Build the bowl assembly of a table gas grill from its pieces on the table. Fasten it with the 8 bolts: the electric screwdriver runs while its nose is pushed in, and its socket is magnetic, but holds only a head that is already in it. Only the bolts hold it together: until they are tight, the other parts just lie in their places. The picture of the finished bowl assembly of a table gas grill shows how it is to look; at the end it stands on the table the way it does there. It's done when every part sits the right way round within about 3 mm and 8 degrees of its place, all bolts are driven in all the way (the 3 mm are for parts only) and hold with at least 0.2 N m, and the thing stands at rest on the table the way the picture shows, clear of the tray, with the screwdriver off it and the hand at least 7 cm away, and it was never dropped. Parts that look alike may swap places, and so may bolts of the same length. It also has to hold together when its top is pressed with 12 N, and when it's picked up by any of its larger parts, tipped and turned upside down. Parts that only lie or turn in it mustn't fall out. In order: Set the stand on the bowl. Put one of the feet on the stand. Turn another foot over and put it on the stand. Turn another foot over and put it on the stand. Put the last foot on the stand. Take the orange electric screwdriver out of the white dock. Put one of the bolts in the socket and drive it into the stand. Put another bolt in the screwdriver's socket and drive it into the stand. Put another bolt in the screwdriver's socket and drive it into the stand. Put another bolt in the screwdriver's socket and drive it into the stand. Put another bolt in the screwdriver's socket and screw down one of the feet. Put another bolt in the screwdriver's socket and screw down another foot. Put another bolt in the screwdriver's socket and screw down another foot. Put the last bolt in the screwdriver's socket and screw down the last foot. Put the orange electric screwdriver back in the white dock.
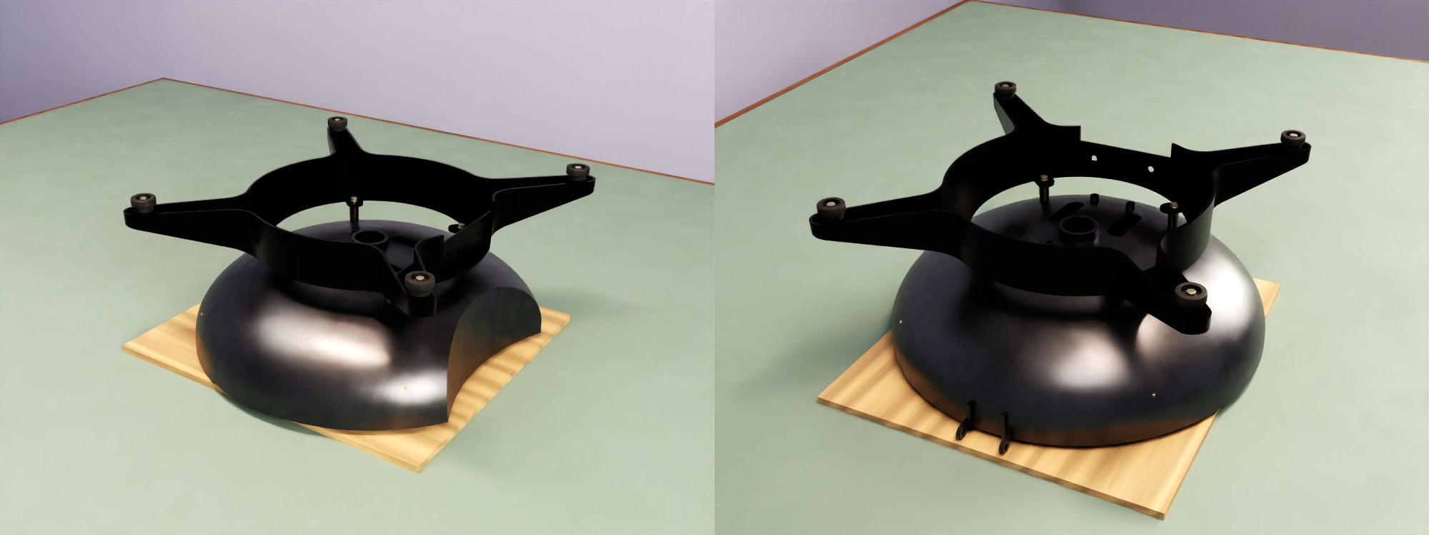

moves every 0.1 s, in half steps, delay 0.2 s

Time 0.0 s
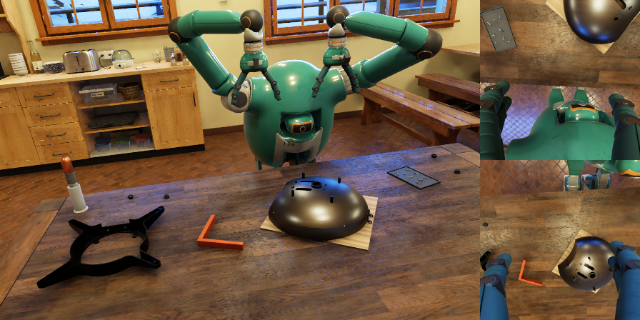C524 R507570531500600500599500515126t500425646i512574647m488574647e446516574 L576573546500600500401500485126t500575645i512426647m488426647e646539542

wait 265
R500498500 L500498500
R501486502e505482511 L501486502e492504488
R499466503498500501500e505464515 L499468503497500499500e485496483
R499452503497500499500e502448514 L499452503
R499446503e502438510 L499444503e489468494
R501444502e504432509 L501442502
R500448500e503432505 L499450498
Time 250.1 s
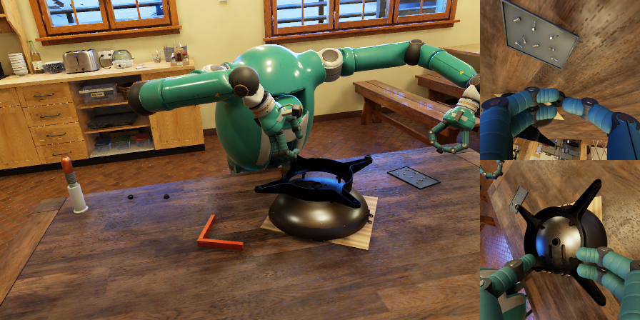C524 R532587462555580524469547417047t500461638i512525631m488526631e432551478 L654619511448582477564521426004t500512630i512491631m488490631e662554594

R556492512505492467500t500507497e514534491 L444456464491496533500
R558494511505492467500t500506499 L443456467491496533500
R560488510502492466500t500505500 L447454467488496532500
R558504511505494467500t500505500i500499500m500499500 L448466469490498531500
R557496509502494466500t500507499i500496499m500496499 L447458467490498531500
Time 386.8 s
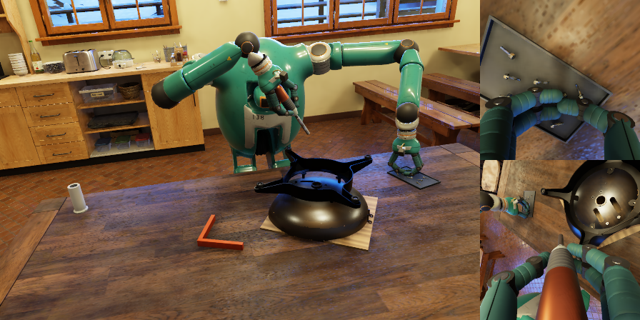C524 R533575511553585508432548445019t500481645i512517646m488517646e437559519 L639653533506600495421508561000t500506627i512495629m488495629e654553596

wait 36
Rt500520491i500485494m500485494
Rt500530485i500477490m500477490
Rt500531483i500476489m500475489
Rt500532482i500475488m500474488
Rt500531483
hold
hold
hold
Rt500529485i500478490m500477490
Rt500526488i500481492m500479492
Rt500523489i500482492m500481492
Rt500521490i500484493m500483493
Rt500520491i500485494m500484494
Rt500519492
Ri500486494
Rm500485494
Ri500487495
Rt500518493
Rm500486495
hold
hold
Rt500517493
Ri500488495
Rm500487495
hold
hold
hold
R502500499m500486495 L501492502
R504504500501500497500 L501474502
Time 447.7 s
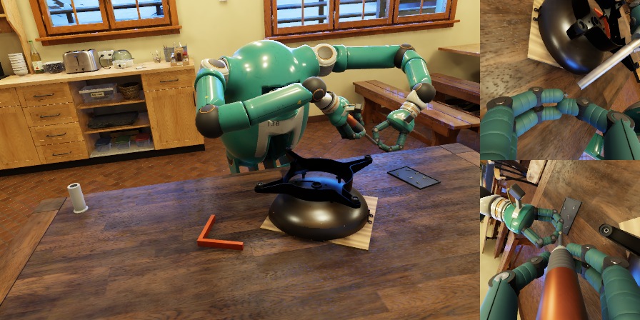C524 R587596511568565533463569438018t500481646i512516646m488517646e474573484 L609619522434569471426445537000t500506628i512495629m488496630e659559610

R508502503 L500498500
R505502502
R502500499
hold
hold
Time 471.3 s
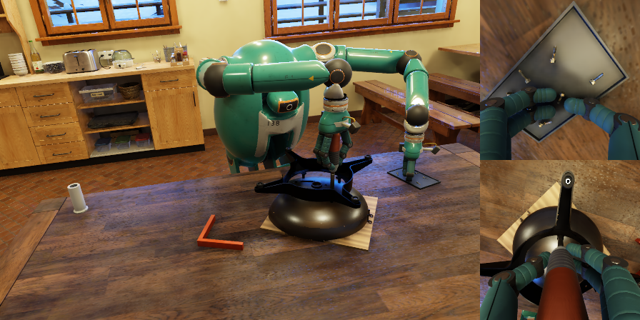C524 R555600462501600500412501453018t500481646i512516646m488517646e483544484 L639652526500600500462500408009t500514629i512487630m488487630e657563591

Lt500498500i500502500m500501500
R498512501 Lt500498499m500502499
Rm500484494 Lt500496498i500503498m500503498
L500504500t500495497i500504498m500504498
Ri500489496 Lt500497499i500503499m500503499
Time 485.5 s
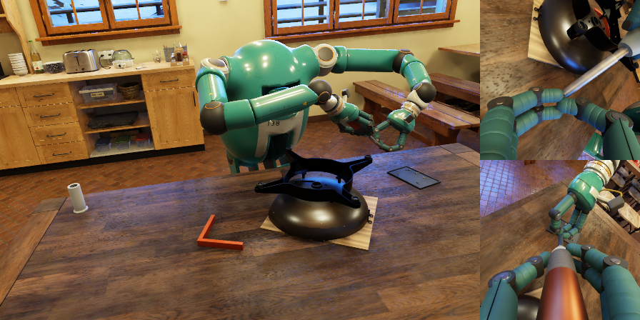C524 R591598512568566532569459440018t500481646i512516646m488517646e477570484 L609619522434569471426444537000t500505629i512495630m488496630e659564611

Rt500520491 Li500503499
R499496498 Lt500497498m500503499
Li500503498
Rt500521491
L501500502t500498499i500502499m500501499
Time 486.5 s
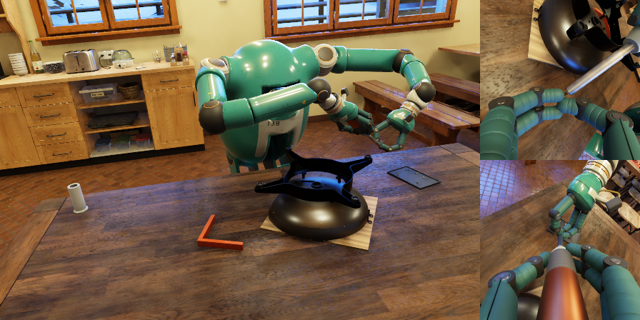C524 R590597511568566533569459440018t500481646i512516646m488517646e477570484 L609619522434569471425445537000t500505629i512496630m488496630e659564611

Rm500483494
hold
hold
Rt500520491
Ri500487495m500484494
Rt500520492
hold
hold
Rt500519492i500488495
Rm500485494
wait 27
L500502500
Lt500500499i500499499m500499499
Lt500505500i500495500m500495500
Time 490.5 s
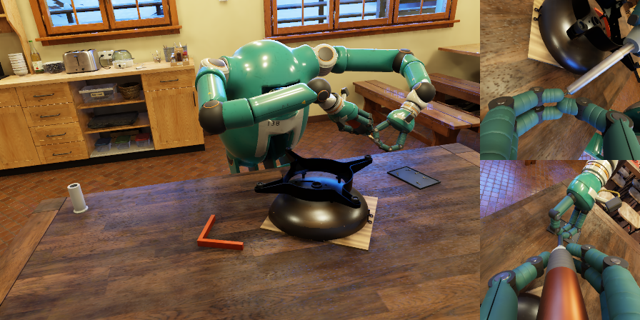C524 R590597511568566533569459440018t500481646i512516646m488517647e477570484 L609619522434569471425445537000t500505629i512496630m488496630e659564611

L500500500t500508500i500492500m500492500
Lt500508501i500492501m500493501
Lm500495501
Lt500502500i500498500
hold
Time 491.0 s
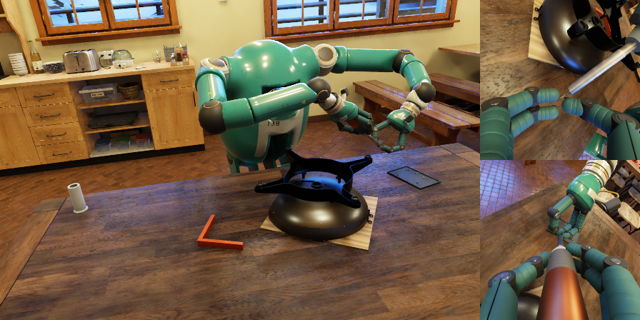C524 R590597511568566533569459440018t500481646i512516646m488517647e477570484 L609619522434569471425445537005t500512629i512490630m488490630e659564611

Lt500502500i500498500m500497500
R498500501 Lm500498500
R495496498 L503498501
R487484495 L514492507
R480472490501502502500 L528486513503498501500
R470460483509512514500 L540482519518484501500
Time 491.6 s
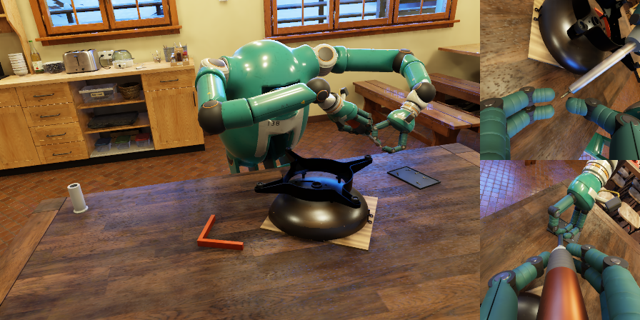C524 R589597511568566533569459440018t500481646i512516646m488517647e476570484 L610619522434569471425445537012t500515629i512486631m488486631e659564611

R466454478517526527500 L543484522536470497500
R472454478521538536500 L539492517550456494500
R478460477522544543500e516426497 L531500514557448494500t500499500i500501500
R483466477523550545500 L528504513556442492500
R483472477520552544500 L525504515554438488500
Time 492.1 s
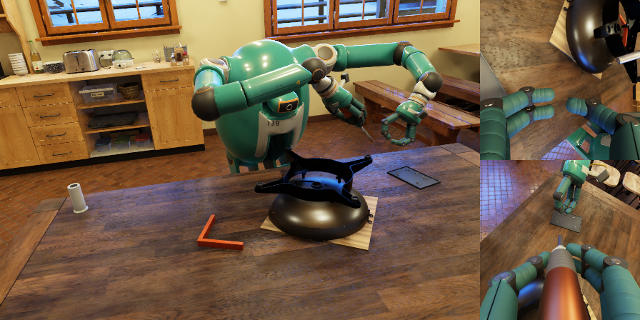C524 R581586506559576528560482422018t500481646i512516646m488517647e473559482 L620616527443579477419441500013t500516629i512486631m488486631e659557614

R483476477517554543500 L522506514551436485500
R483478477514556540500 L521506512550434484500
R484482479511558539500 L523510511546432481500m500501500
R485482478509560538500e533446514 L523514511542430481500
R487484477503562536500 L524518513536430479500
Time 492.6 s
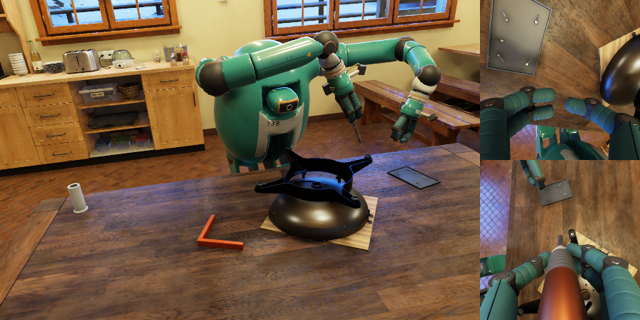C524 R576580499537591517515512402018t500481646i512516646m488517647e480543483 L627618531463593491435467432011t500515629i512487631m488486631e659552610

R486488480501562535500 L523522516533432476500
R486494480499562531500 L525530517529434476500t500498499i500502499m500502499e499498478
R485502481496560530500e532470516 L530542517524438476500t500495498i500504498m500504498
R482522480493554528500 L534558517518454481500t500494496i500506497m500505497
R483538482492546521500 L535570515508474490500t500501501i500499501m500499501
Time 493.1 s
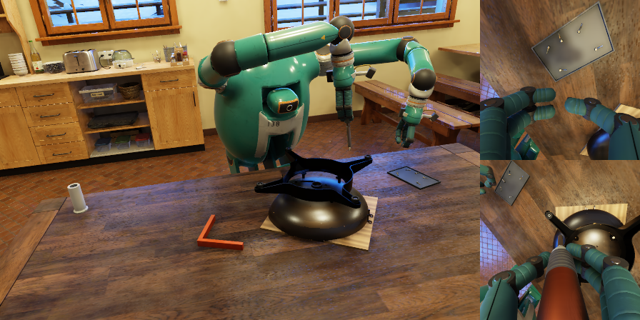C524 R571578493512599505455511411018t500481646i512516646m488517647e489531487 L635625535485599505488503401009t500514629i512487630m488488630e659551604

R483558486494528511500 L531572514505488496500
R488556492497510503500 L523558511i500497502
R489542496 L513540509
R493526499 L508526507
R497510499i500489496 L506512504
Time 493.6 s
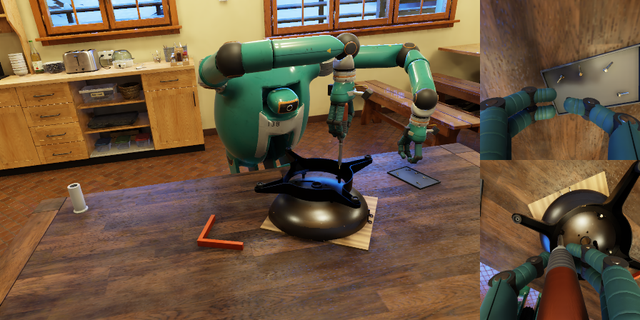C524 R567590489500600499431499427018t500481646i512516646m488517647e493532488 L643641539491599510506510401008t500513629i512488631m488488631e659557603

R500504500
hold
hold
Rt500518492
hold
hold
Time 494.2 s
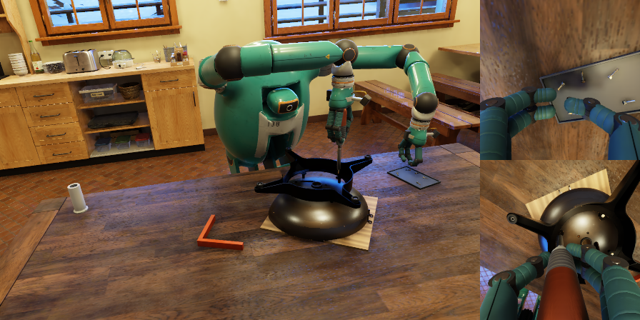C524 R566593489500600499431500427018t500481646i512516646m488517647e492534487 L644644540491599510506510401009t500514629i512488631m488488631e659558603

Rt500519492
Ri500488495
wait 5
R502502499
R503506501
R504508500
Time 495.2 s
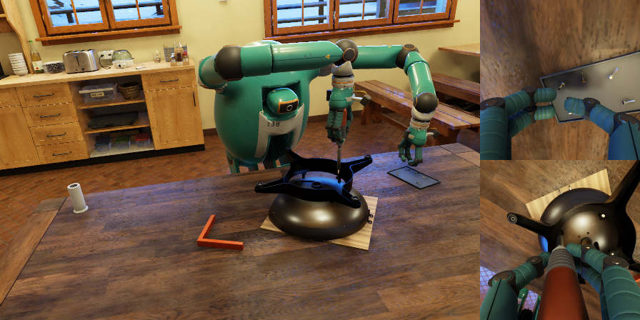C524 R567593489500600499432500427018t500481646i512516646m488517647e492534487 L644644540491599510506510401009t500514629i512488631m488488631e659558603

R504506498
R502506499
R502508499
R500508500
R500506500
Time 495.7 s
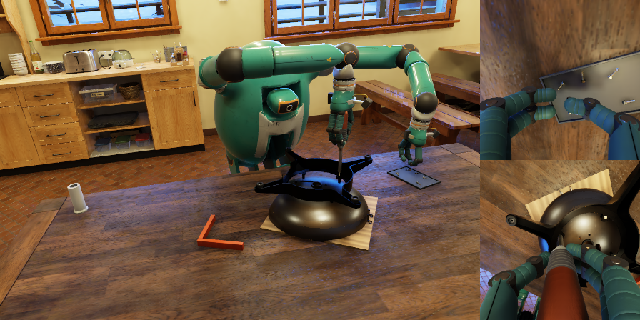C524 R567595489500600499432500427018t500481646i512516646m488517647e493535487 L644644540491599510506510401009t500514629i512488631m488488631e659558603

R500504500
R500504500
hold
R500502500
R500504500
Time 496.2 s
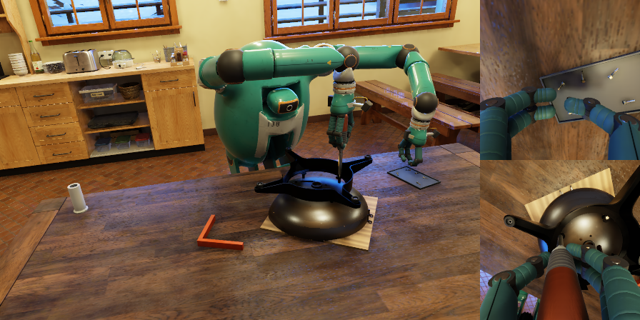C524 R567597489500600499432500427018t500481646i512516646m488517647e493537487 L644644540491599510506510401009t500514629i512488631m488488631e659558603

R501504502
R501504502
R501504502
R501504502
R500498500m500484494
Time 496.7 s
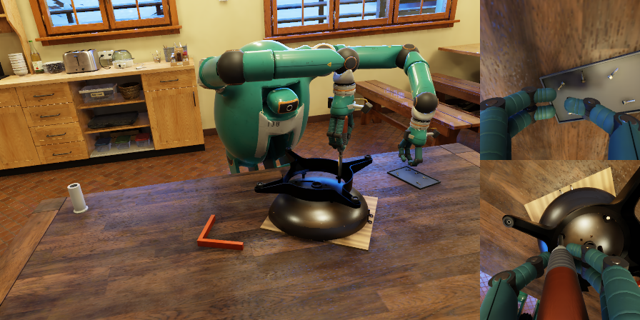C524 R568598489500600499432499427018t500481646i512516646m488517647e493537487 L644644540491599510506510401009t500514629i512488631m488488631e659558603

R500498500
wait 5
R500500500
R499500498
hold
hold
R503500501
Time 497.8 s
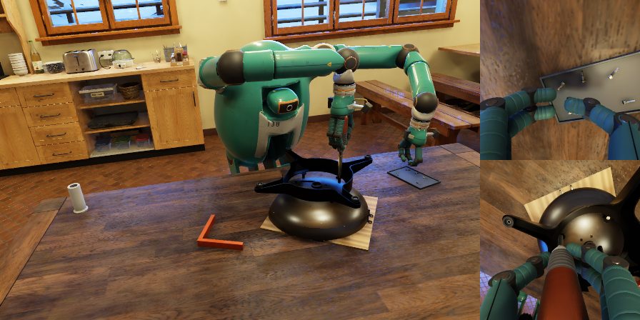C524 R568598489500600499432499427018t500481646i512516646m488517647e493537487 L644644540491599510506510401009t500514629i512488631m488488631e659558603

hold
R502500504
R500500504
R497500503
hold
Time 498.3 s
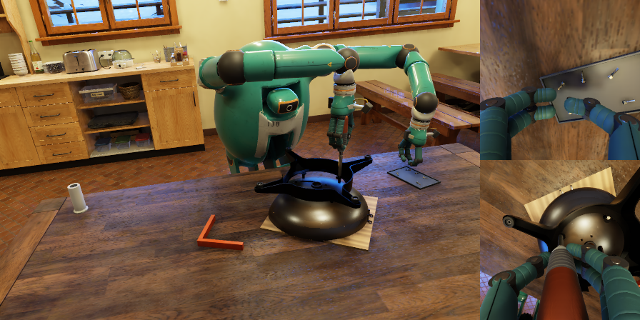C524 R568598489500600499432499427018t500481646i512516646m488517647e493537487 L644644540491599510506510401009t500514629i512488631m488488631e659558603

R497500499502500499500
hold
R499500498
R501500497
hold
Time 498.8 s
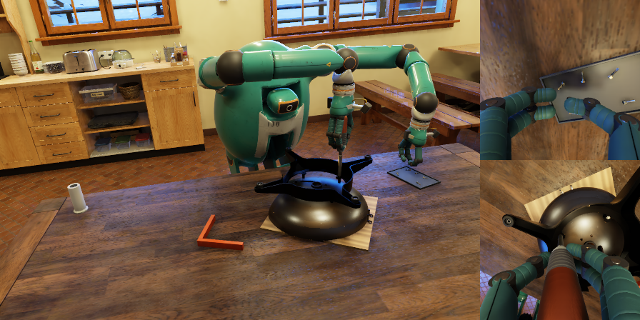C524 R567598489500600499432500427018t500481646i512516646m488517647e492537486 L644644540491599510506510401009t500514629i512488631m488488631e659558603

R501500502
hold
hold
hold
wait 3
R500500500
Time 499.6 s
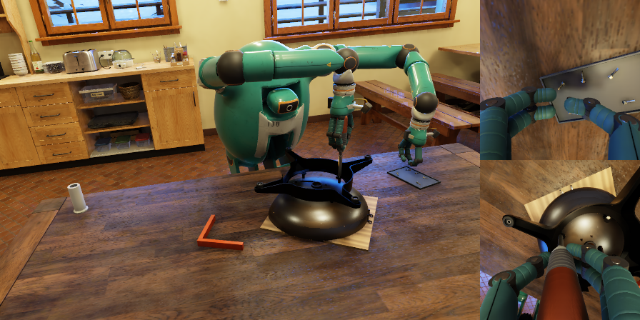C524 R567598489500600499432500427018t500481646i512516646m488517647e493537487 L644644540491599510506510401009t500514629i512488631m488488631e659558603

R499500498
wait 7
R502502499
R502508499
R500510500
R500512500
hold
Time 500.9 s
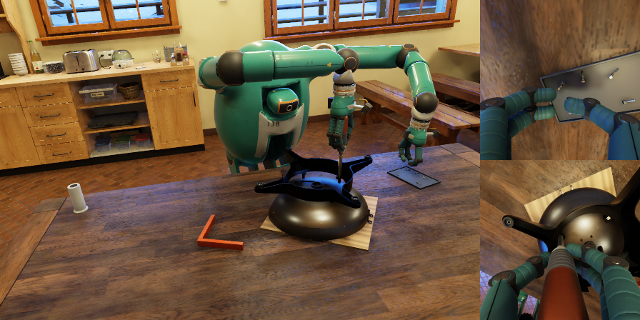C524 R568598489500600500432500427018t500481646i512516646m488517647e493538487 L644644540491599510506510401009t500514629i512488631m488488631e659558603

hold
hold
hold
R500504500
R502498499
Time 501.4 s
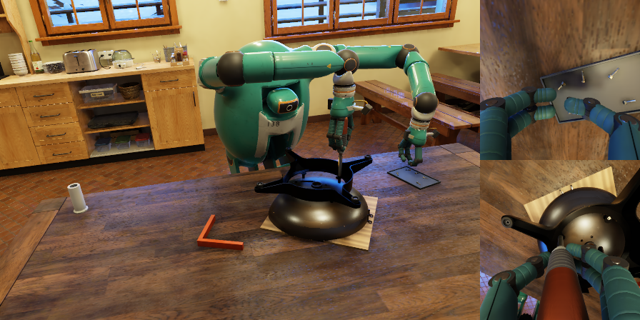C524 R568599489500600500432500427018t500481646i512516646m488517646e493538486 L644644540491599510506510401009t500514629i512488631m488488631e659559603

R502494499
hold
hold
R500498500
hold
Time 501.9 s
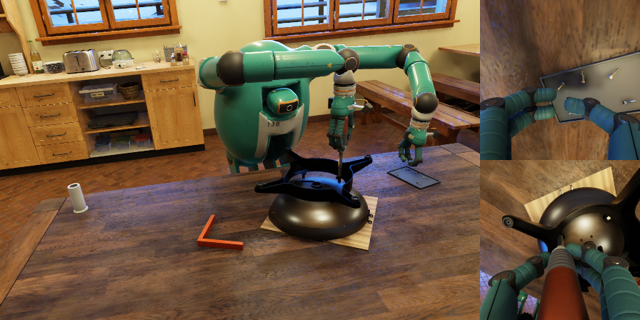C524 R568598489500600500432500427018t500481646i512516646m488517647e493538487 L644644540491599510506510401009t500514629i512488631m488488631e659559603

hold
R500502500
R500506500
R500508500
hold
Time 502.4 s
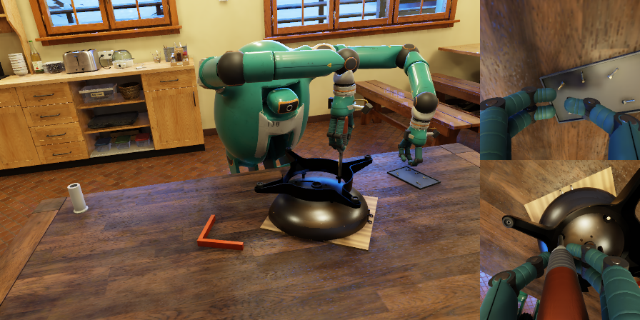C524 R568598489500600500432500427018t500481646i512516646m488517647e493538487 L644644540491599509506510401009t500514629i512488631m488488631e659558603

hold
hold
Rm500483493
R500508500e501512497
R500510500
R500510500
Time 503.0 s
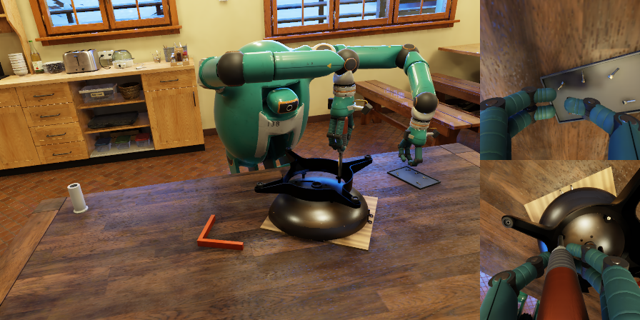C524 R568599489500600500432500427018t500481646i512516646m488517646e493538486 L644644540491599510506510401009t500514629i512488631m488488631e659558603

R500510500t500519492
hold
hold
R502510499 L500504500500502500500
L500508500500504500500
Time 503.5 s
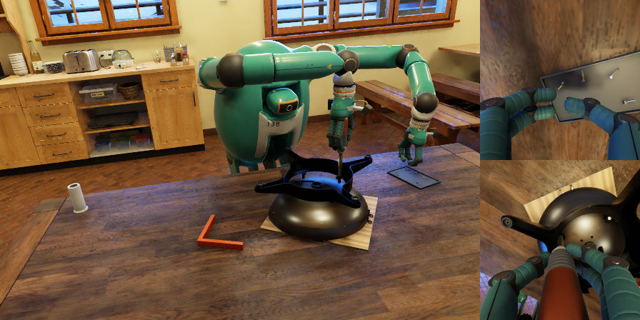C524 R568599489500600499432500427018t500481646i512516646m488517646e493539486 L644644540491599510506510401009t500514629i512488631m488488631e659558603

R500512500 L500510500500504500500
L500510500500504500500
L500510500500504500500
L500510500500506500500
L502510499
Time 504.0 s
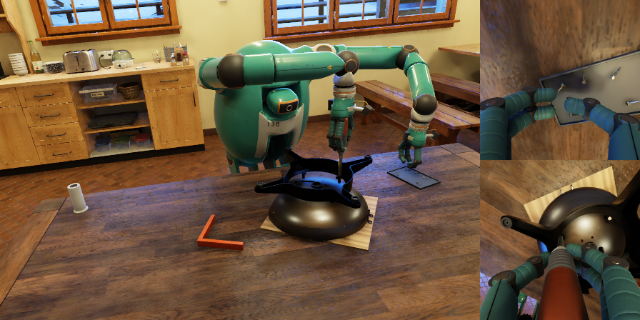C524 R568599489500600499432500427018t500481646i512516646m488517646e493540486 L644646540492599510503510401009t500514629i512488631m488488631e659559603

R500512500 L503512501
L501512502
L500510500
L499510498
L499510498
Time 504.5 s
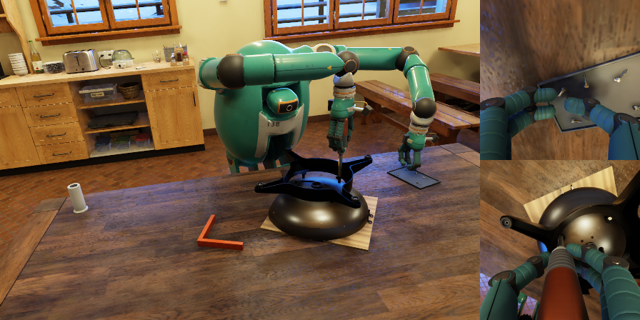C524 R568600489500600499432500427018t500481646i512516646m488517646e493540486 L644648540492599510500510401009t500514629i512488631m488488631e659561602

R499512498 L500510500
L502508499
L502508499
Rt500520491 L502506499
L499506498
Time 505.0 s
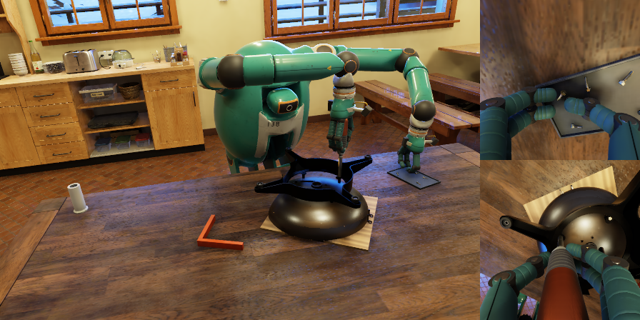C524 R568600489500600499432500427018t500481646i512516646m488517646e493540486 L644651540492599510500510400009t500514629i512488631m488488631e659562602

R500512500 L499506498
Rm500482493 L499508498
Ri500487495 L500500500
hold
L502500499
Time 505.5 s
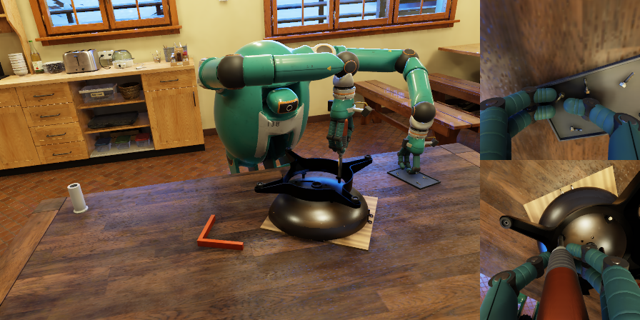C524 R568600489500600499432500427018t500481646i512516646m488517646e493540486 L644652540492599510500510400008t500513628i512488630m488488631e659563601

Lt500501501
hold
hold
Lt500500501i500501500m500501500
Lt500499500
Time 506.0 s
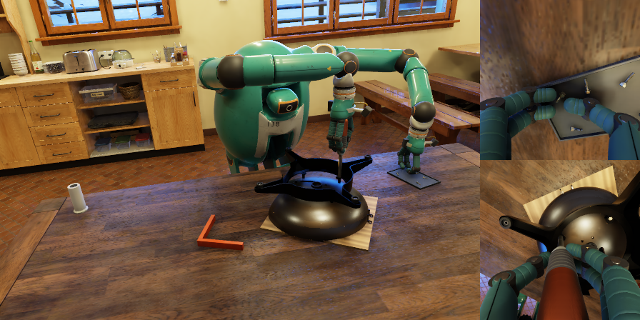C524 R568600489500600499432500427018t500481646i512516646m488517646e493540486 L644652540492599510500510400009t500513629i512488631m488488631e659563601

L500502500t500497499i500503499m500503499
R502512499t500521491 Lt500496498i500504498m500503498
Lt500495498m500504498
L500502500i500503499
Lm500503499
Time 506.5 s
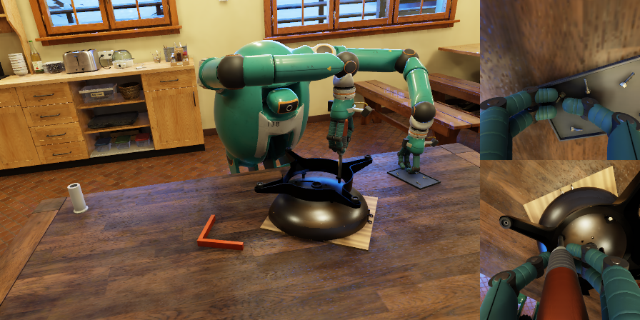C524 R568600489500600499432500427018t500481646i512516646m488517646e493540486 L644652540492599510500510400004t500511628i512490630m488490630e659563601

Rt500520491 Lm500502500
L502504499t500498500i500502500m500502500
hold
L500504500t500498500i500502500m500502500
Lt500498500i500502500
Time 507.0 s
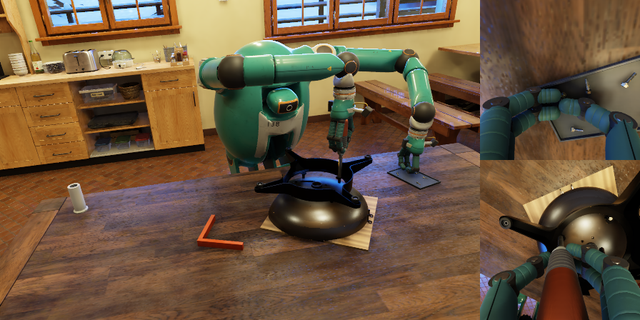C524 R568600489500600499432500427018t500481646i512516646m488517646e493540486 L644652540492599510500510400000t500507627i512493629m488493629e659563601

Lt500499500
Lt500500501i500501501
hold
hold
Le498526510
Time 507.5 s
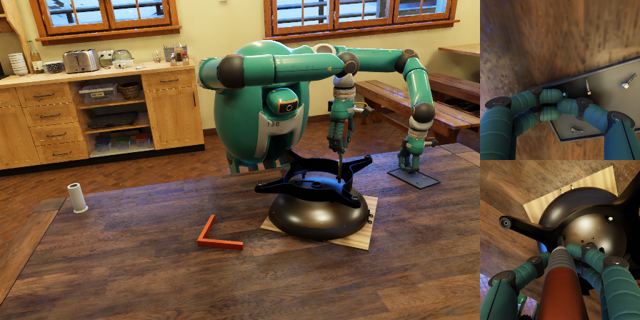C524 R568600489500600499432500427018t500481646i512516646m488517646e493540486 L644652540492599510500510400000t500506627i512495629m488495629e659563601

Lm500501500
Lt500499500
hold
hold
R500512500
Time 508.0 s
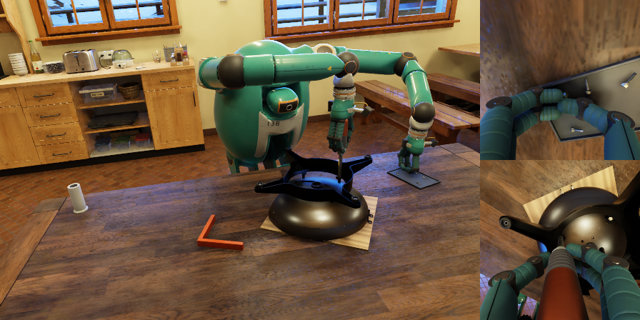C524 R568600489500600499432500427018t500481646i512516646m488517646e493540486 L643652540492599510500510400000t500506628i512495629m488495629e658566603

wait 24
Rm500481492
hold
hold
Rt500521491
hold
hold
hold
hold
hold
hold
hold
hold
hold
hold
hold
R502500499 L500490500
R502484499 L500472500
R502460499 L493454494496512506500i500501500
R502436499 L483444492491528513500
R503426505502500495500t500520491 L476446487484542518500
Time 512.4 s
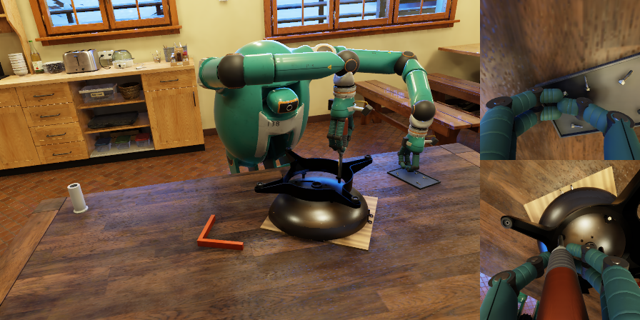C524 R568599489500600500432500427018t500481646i512516646m488517646e493539486 L644650540492599510500510400000t500506628i512495630m488495629e659565603

R504430509506500489500i500488495m500482492 L471456485479552521500
R506446513509498481500 L468464484477556522500
R508466518512498474500 L468466484472558522500
R508488523516498468500i500487495 L467470482470558521500
R511500524515498466500 L467470482469556519500
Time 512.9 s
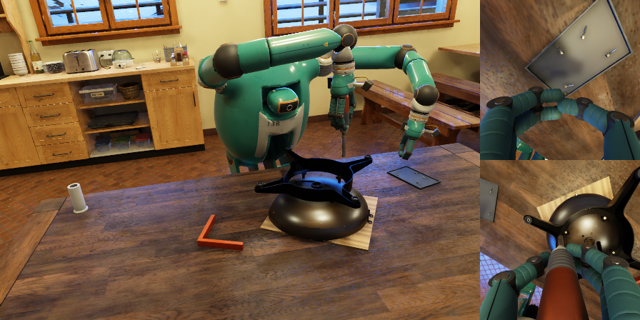C524 R569582490509600503432508427018t500481646i512516646m488517646e490533487 L637636536478598500462492408000t500506628i512495630m488495629e659559608

R513506523515498466500e452532487 L466470483466556518500
R514508525515498466500 L466470485463556515500
R514514526515498466500 L468470484460554514500
R514518526517498466500 L469470481458554513500
R517520527515498466500 L468470479455552512500
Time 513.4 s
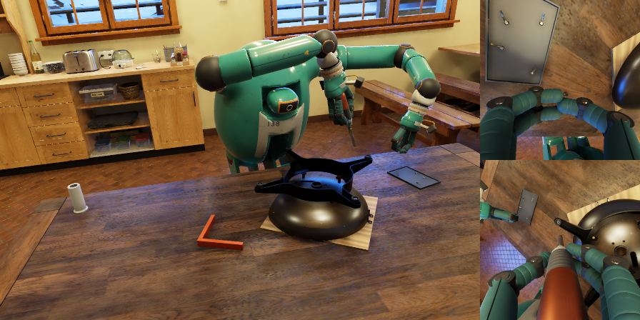C524 R573581497538591517441537429018t500481646i512516646m488517646e477540483 L627627531459590488426459447000t500506628i512495630m488495629e660559611

R520524528515498466500 L468472479454550510500e501508506
R525530530514498469500e479556497 L465474481453548508500
R529536529512498473500m500482493 L462474480451544507500
R534534526507500481500 L464484479459536506500
R534536522 L467500482470526503500
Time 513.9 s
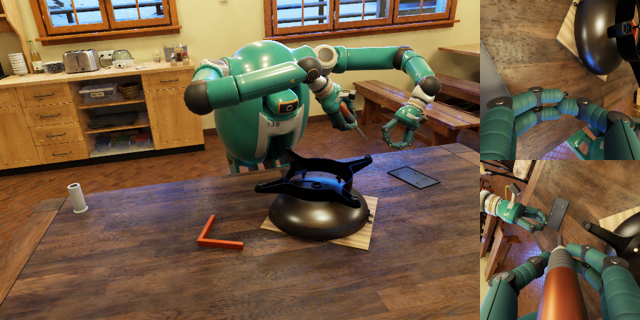C524 R579587505563572529457563435018t500481646i512516646m488517646e468556482 L618619526442578476419441507000t500506628i512495630m488495629e660562613

R526528514 L474510486481514502500
R518518510 L481514491
R509510505500500500500 L489510496
Li500501499
hold
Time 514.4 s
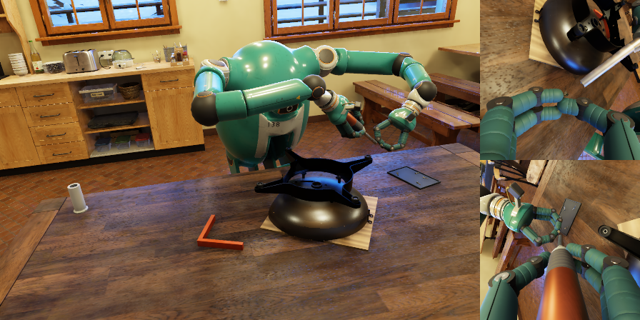C524 R587595510568566532463568437018t500481646i512516646m488517646e473563482 L610618521434569471426445537000t500506628i512495630m488495629e659568612

hold
Li500501500
hold
hold
hold
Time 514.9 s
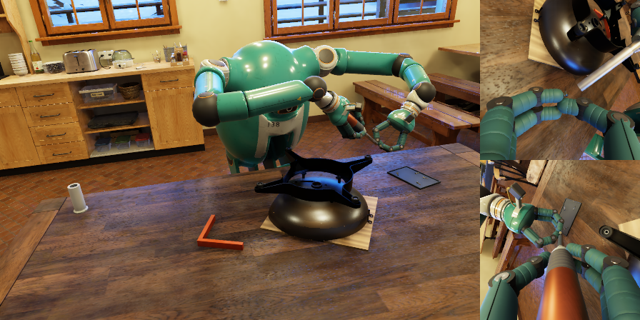C524 R587595510568566532463569437018t500481646i512516646m488517646e473563482 L610619521434569471425445537000t500506628i512495629m488495629e659568612

hold
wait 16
R504502500
R511504499
R513504499
R511504499
